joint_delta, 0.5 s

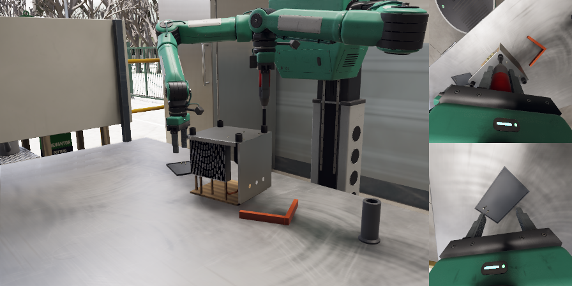R joints 90 47 -126 106 -101 56 -58, 514 -272 84, 0 0 -100, 86 50 0, 70. L joints 81 35 -81 120 -95 97 41, 464 99 304, 0 0 -100, 69 72 0, 34. Torso joints 719. Camera 1343 864 438, -64 -73 -24, -75 67 -3

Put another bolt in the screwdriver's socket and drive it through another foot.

R501502500502499500500500 L507498506501509506503490
